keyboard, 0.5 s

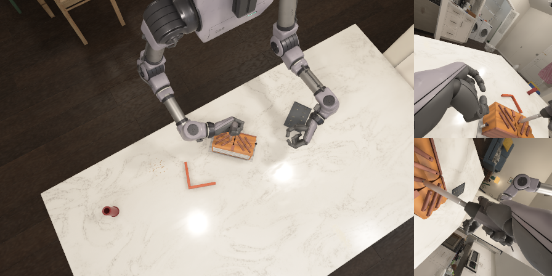R 148 1097 336, 84 22 -49, 49 6 87, 0, tips 63 97 79, 21 36 79, 5 30 64, -10 30 63, -28 42 73. L 335 1154 344, -91 41 -8, -15 -15 98, 1, tips 15 -35 109, 22 -58 110, 5 -44 74, -11 -40 66, -27 -38 60. Base. Camera 1358, 0 96 29, 100 0 0

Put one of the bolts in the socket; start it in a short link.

R> f3 s1
